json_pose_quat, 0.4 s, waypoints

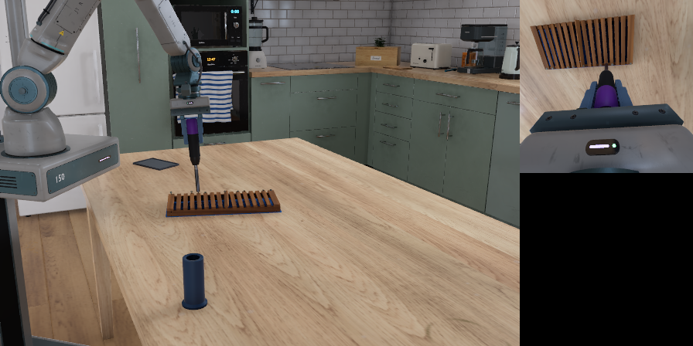R 368 289 181, 10 -8 -99, -91 -41 -6, 31. Base. Camera 991 -1156 513, -27 93 -27, 96 28 0
{"arm": {"position": [0.368, 0.289, 0.181], "rotation": [0.006, 0.836, -0.545, 0.061], "gripper": 0.031}, "base": [0.000, 0.000, 0.000]}

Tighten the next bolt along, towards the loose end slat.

{"arm": {"position": [0.384, 0.277, 0.183], "rotation": [-0.002, 0.838, -0.546, -0.004], "gripper": 0.022}}
